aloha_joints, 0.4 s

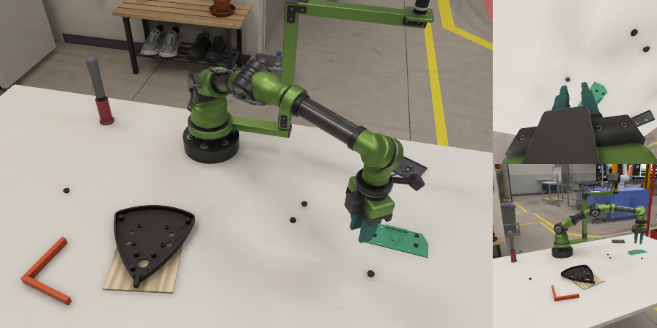R joints -37 56 35 48 -59 100 90, 354 447 140, -1 0 -100, -84 -54 1, 26. Camera 1006 356 878, -72 -18 -67, -24 97 0
[-0.651, 0.972, 0.619, 0.838, -1.030, 1.739, 1.563, 0.28]

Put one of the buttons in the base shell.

[-0.742, 1.205, 0.621, 0.638, -1.088, 1.674, 1.636, 0.28]
